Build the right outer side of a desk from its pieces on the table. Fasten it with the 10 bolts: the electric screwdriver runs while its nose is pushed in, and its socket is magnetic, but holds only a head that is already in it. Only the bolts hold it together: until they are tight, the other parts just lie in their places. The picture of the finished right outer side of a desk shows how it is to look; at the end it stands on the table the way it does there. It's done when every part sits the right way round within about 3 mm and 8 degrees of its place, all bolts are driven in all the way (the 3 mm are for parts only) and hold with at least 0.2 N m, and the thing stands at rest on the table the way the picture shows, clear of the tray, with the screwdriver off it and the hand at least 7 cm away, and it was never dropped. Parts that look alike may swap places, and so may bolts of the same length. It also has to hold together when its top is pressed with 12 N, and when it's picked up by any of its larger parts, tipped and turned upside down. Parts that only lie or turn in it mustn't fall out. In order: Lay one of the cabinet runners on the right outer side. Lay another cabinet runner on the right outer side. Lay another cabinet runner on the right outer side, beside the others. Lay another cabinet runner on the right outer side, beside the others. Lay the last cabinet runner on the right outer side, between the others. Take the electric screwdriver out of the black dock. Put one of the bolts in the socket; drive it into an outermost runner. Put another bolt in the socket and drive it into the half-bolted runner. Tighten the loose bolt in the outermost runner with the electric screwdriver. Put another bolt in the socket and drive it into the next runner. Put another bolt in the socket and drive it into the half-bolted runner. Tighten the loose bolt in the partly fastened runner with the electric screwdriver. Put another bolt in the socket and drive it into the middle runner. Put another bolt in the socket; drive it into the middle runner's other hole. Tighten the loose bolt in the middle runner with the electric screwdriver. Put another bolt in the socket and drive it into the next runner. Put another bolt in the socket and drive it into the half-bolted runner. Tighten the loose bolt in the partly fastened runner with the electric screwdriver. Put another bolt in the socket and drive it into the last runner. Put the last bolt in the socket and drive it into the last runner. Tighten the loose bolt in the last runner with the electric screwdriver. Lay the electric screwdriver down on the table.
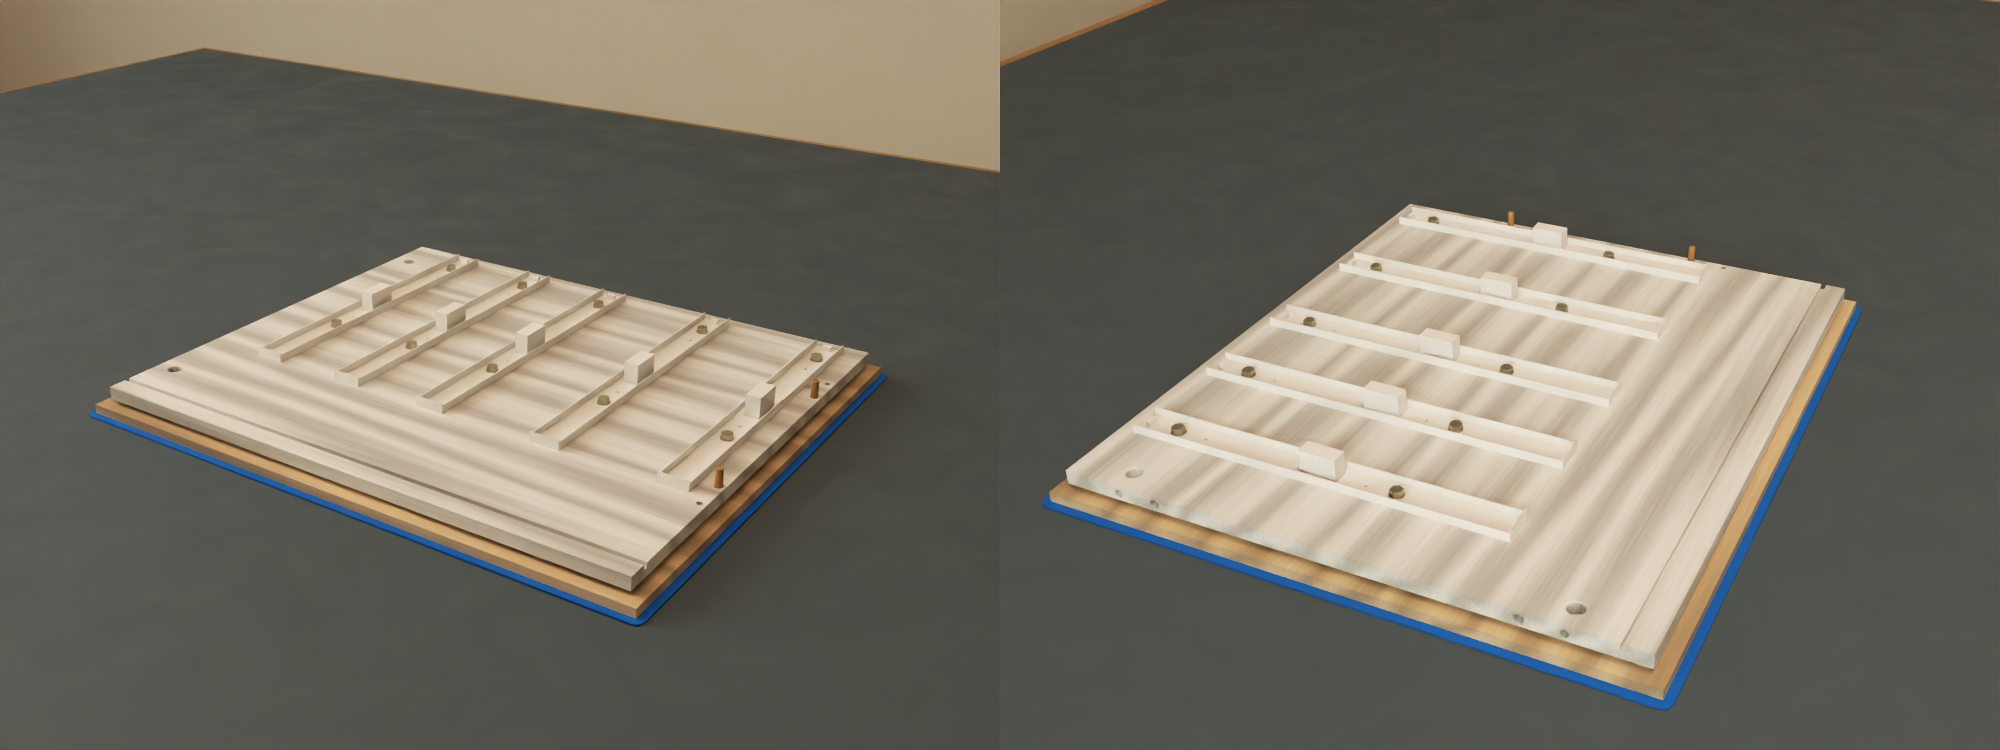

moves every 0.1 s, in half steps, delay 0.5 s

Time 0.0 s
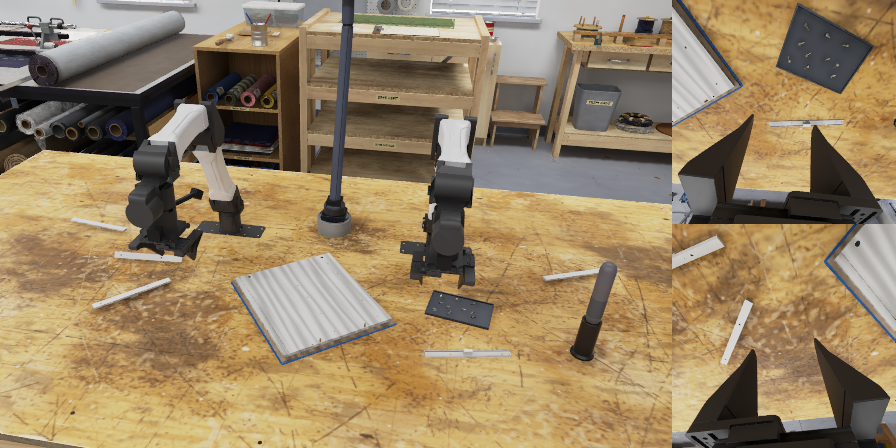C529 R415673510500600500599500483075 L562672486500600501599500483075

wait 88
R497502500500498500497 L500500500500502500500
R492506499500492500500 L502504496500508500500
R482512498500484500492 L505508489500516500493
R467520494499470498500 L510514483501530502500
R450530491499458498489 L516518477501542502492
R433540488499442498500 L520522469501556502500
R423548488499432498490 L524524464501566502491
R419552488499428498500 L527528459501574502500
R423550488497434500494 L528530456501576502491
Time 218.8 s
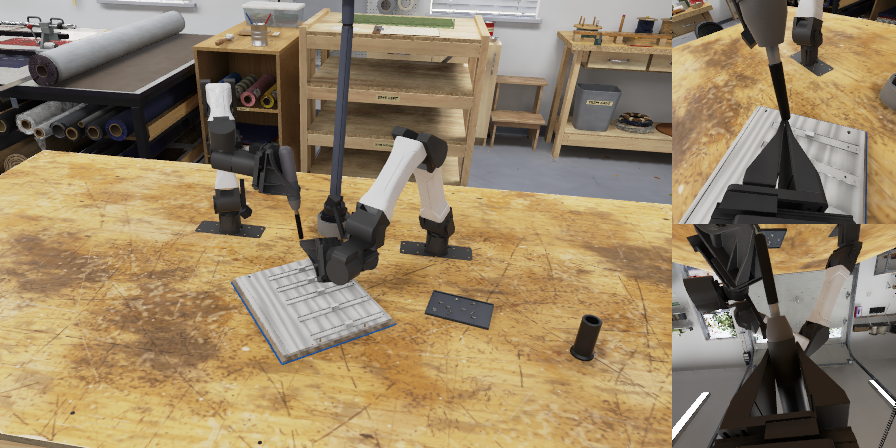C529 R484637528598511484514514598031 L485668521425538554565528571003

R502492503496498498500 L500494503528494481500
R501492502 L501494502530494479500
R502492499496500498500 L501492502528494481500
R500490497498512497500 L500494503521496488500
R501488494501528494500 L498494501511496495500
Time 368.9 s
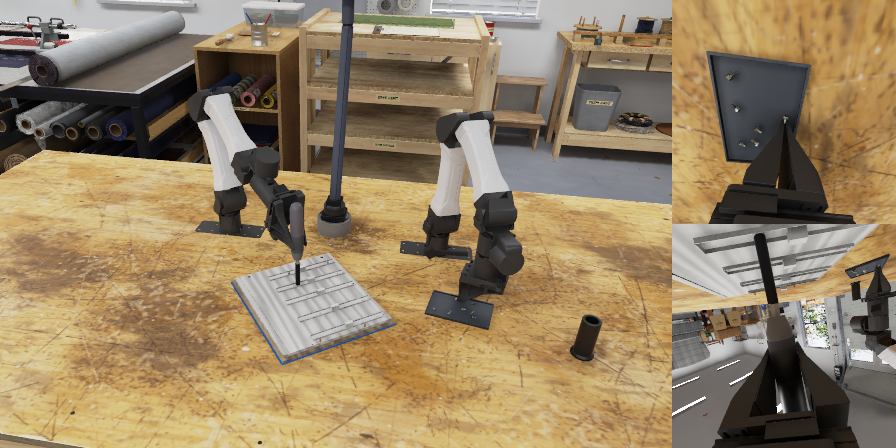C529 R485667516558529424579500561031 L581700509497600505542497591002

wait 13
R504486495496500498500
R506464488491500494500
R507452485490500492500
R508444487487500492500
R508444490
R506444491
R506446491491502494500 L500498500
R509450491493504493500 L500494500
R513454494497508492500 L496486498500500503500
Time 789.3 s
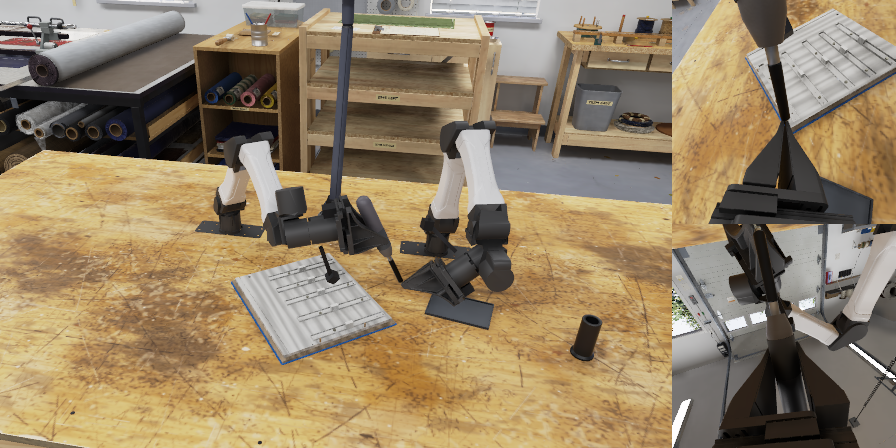C529 R531643490598484512489509599031 L542674487420560493511525596002

R501492502499500498500 L497494500529486504500
R501490502 L497494500531486503500
R501490502498500497500 L497494500531486503500
R501490502498504497500 L500494500531486503500
R502486499502516496500 L497494500521490502500
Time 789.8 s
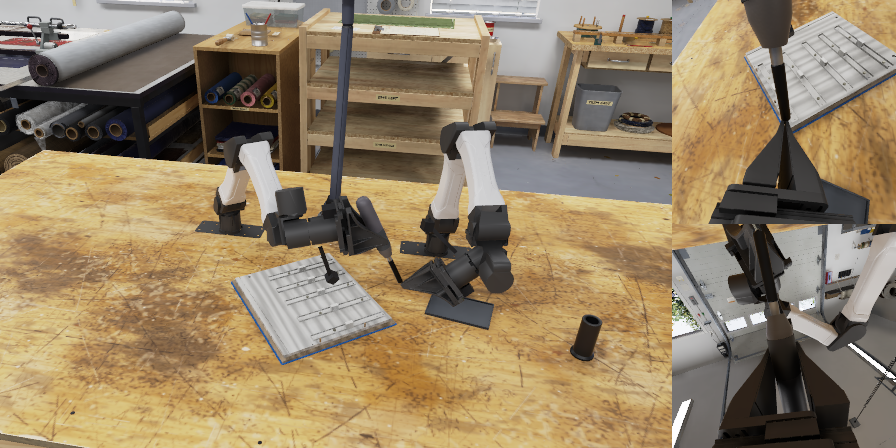C529 R531644490598485513489508599031 L542675487420560495509520598002

R501484494509530496500 L496492501
R500484493514538495500
R499484496514540495500
R499484496514540495500
R499482496515540494500
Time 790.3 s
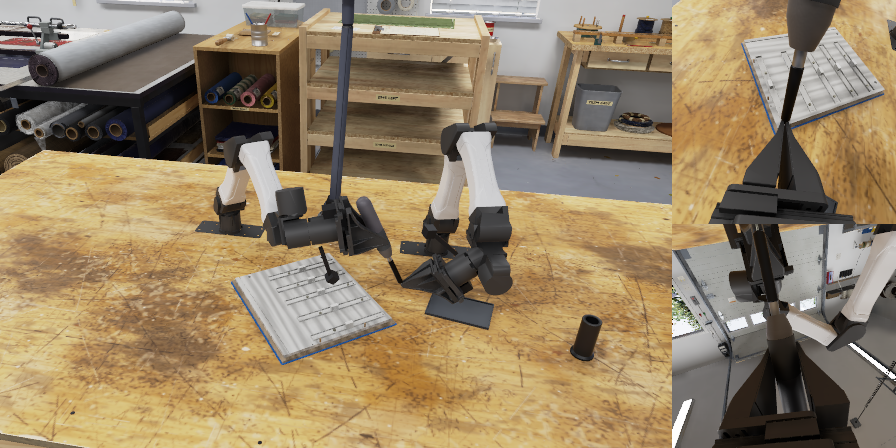C529 R531644490598484511490508599031 L542674488420561502499495600002

R498482494515540494500
R498480497515540494500
R498480497515540494500
R498480497515538494500
R499478496514538492500
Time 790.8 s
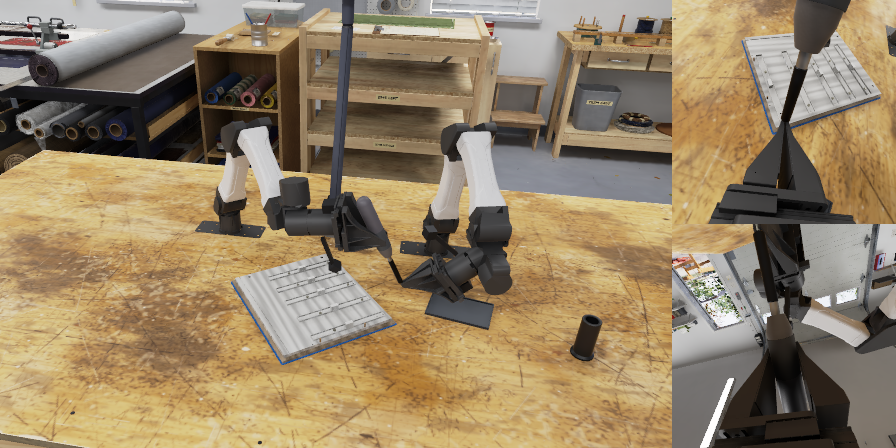C529 R531643489597485480519494598031 L542674488421561502497493600002

R500478497514538492500
R499476496514538492500
R499476496514538492500
R500476497514538492500
R500476497511534492500
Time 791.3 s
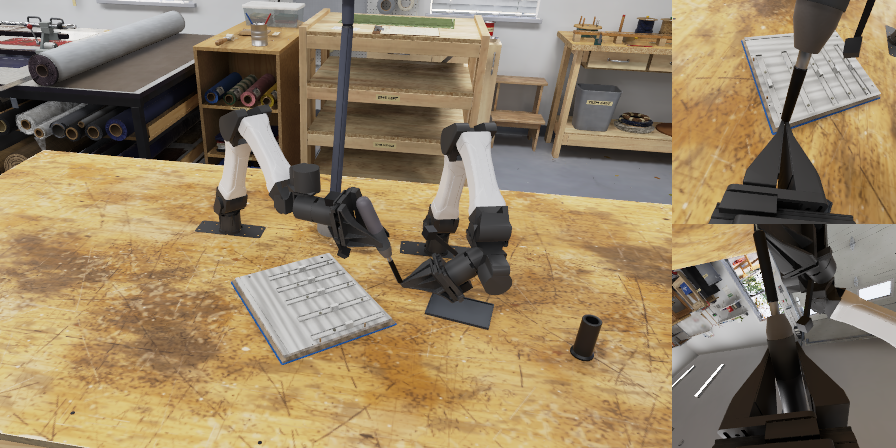C529 R531643488585491448549478584031 L542674488421561502497493600002

R500478497500510493500 L496492498
R502480499485482496500 L496490498
R505478504478464496500
R505478504473460497500 L497492500499500506500
R505480504473460497500
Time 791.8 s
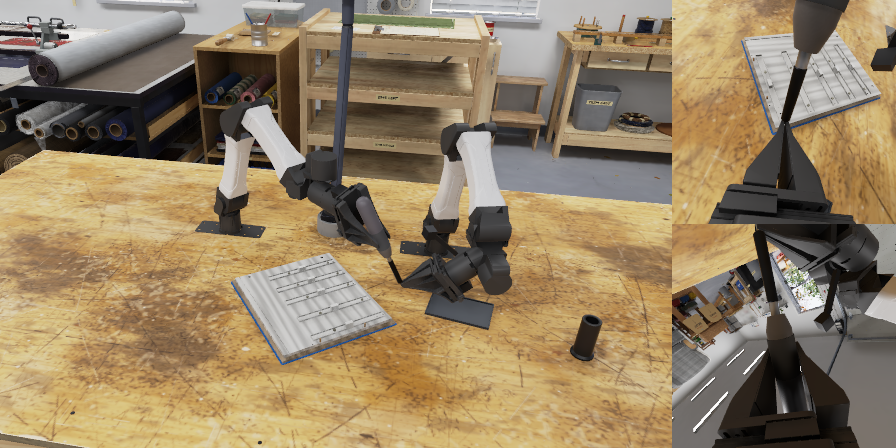C529 R530644487564501423572466560031 L542674488421561502497493600002

R502478503474464494500 L496494498
R502472503480480492500 L499496498500500503500
R503462500486496490500 L502500499500500500500
R500454497488504489500 L502506499500500497500
R500448497486504488500 L503510500499500496500
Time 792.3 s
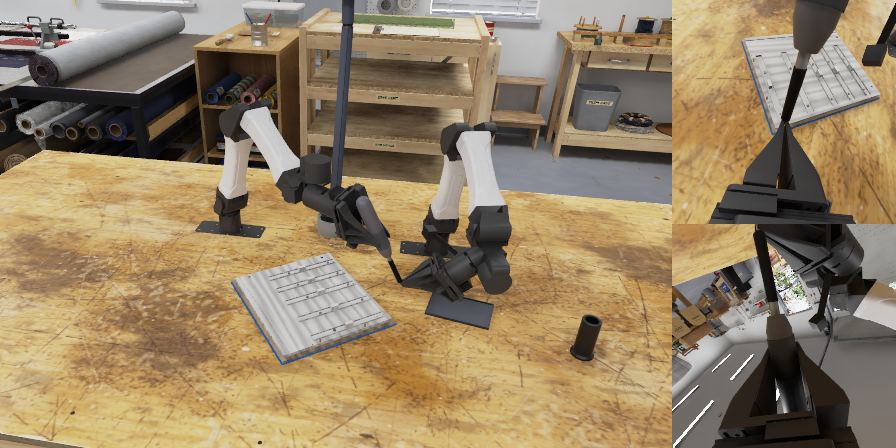C529 R530644487576496435562472574031 L542674488420560502497493600002

R500446497
hold
hold
hold
hold
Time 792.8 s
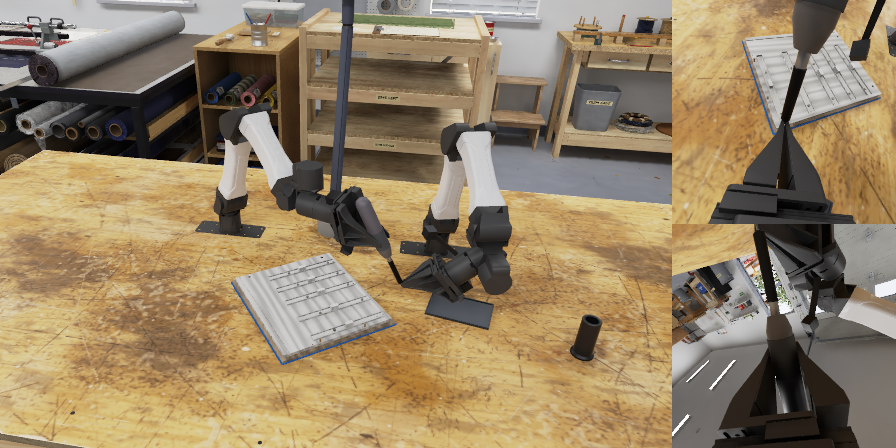C529 R531643487582491443553476581031 L542674488421561502497493600002

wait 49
L503508500501502494507
hold
hold
L503504500499500498500
hold
R500448500484502487500 L504502502500500500500
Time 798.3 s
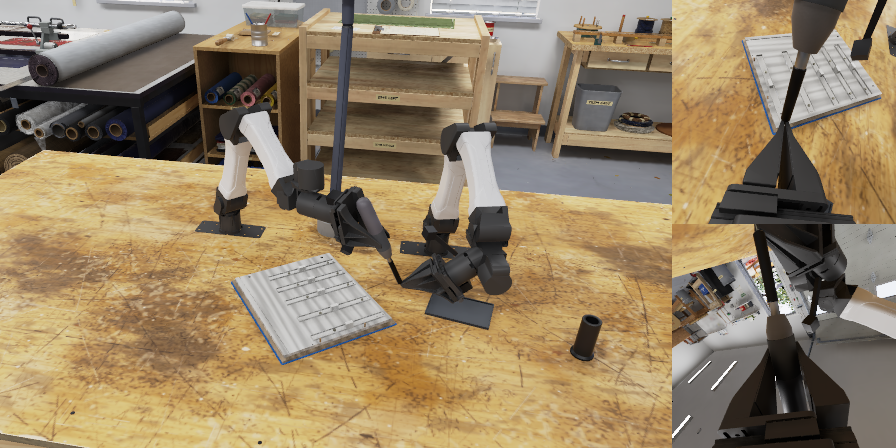C529 R531643487582492443554476581031 L542675488421561502497493600002

L508502501
R500456497487502492500 L514508500
R502466496490504500500 L516514499
R506474491493506505500 L517518500
R509484489496508512500 L513518501
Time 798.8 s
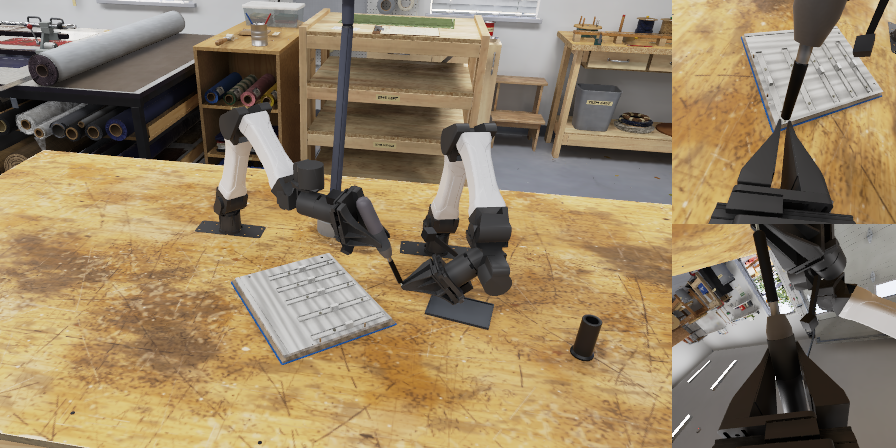C529 R531643487582492443554476581031 L542675488422562502497493600009

R511492485501508519500 L510518500499500498500
R515500482503510525500 L507514500
R518506480503510529500
R520508479503508532500
R520510479502506530500
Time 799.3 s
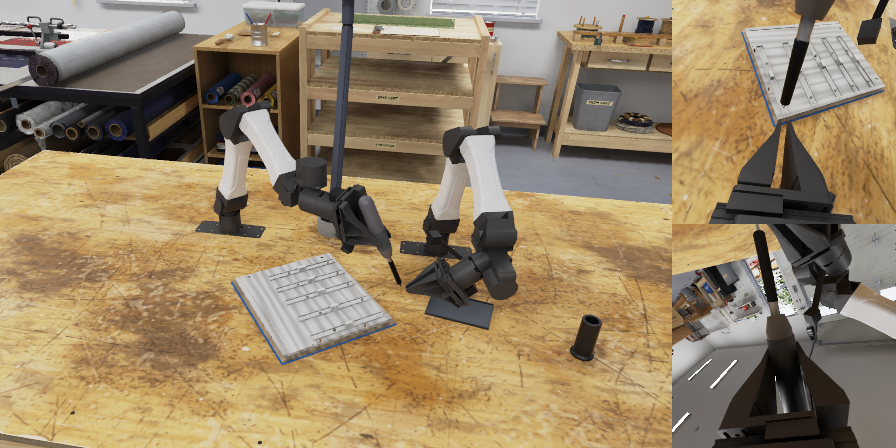C529 R531643486580496441557478579031 L546678488421562502497493600009

R520512479501506529500 L501504502
R519512482499504523500
R516510484496502515500 L501502502500500500500
R515506487495500506500
R515498490493500500500
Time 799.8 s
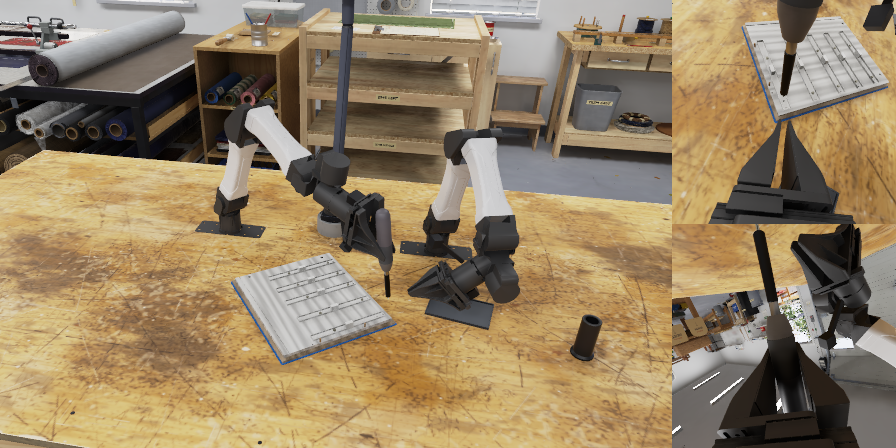C529 R534651484573525437567489573031 L547680488422562502497493600009

R513490491
R512482489
hold
R512474489
hold
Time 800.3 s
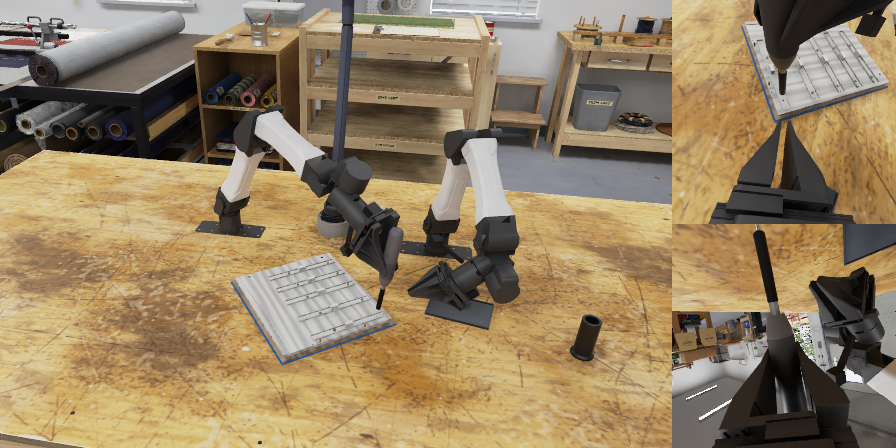C529 R536661482565543437570499572031 L547680488422562502497493600009

hold
hold
hold
hold
hold
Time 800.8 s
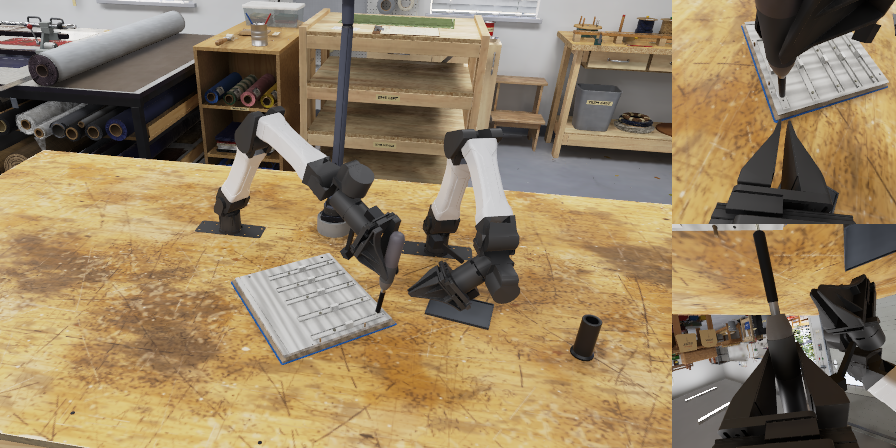C529 R536662482565543438570500572031 L547680488422562502497493600009

hold
hold
hold
hold
hold
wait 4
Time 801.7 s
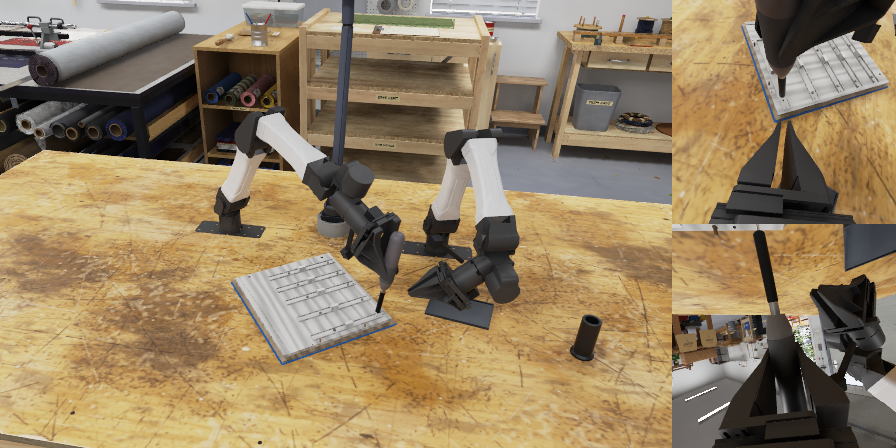C529 R536662482565543438569500572031 L547680488422562502497493600009

hold
hold
hold
hold
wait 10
R513476491
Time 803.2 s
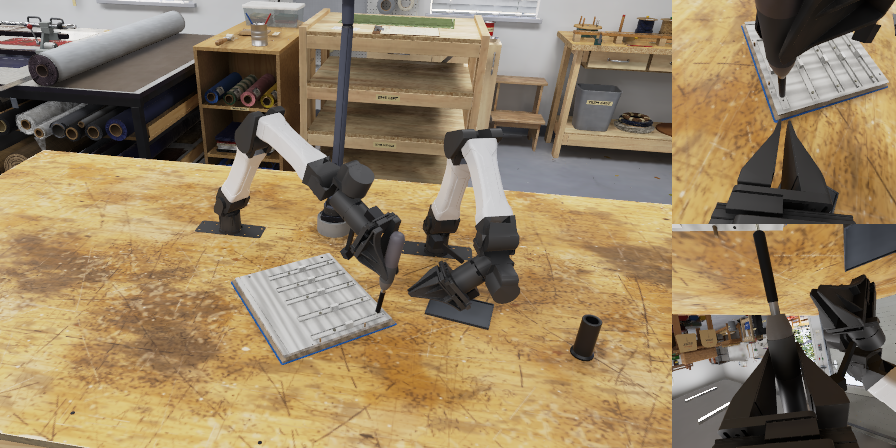C529 R536662482565543438569500572031 L547680488422562502497493600009

R514480492491500494500
R515482494
R514480492
R513478491
R509480489
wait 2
R508474490
R506478491491500491500
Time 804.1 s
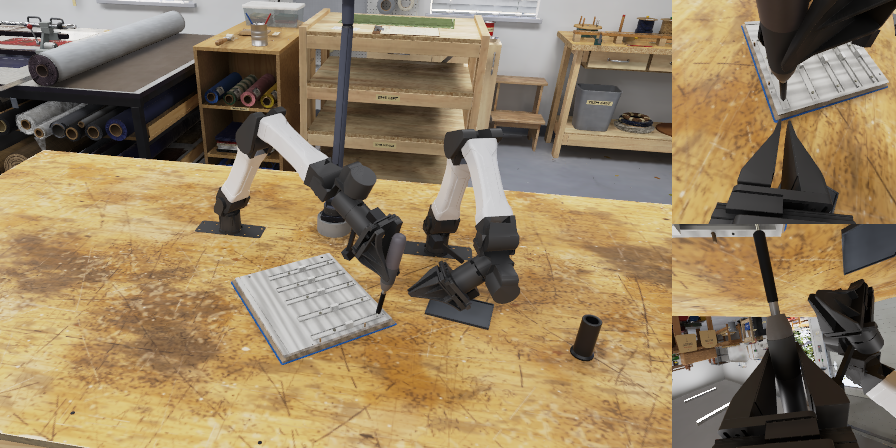C529 R537664483564544438569500572031 L547680488422562502497493600009

R509480491493500493500
R510478490
R509478489
R512478489493500493500
R511480488
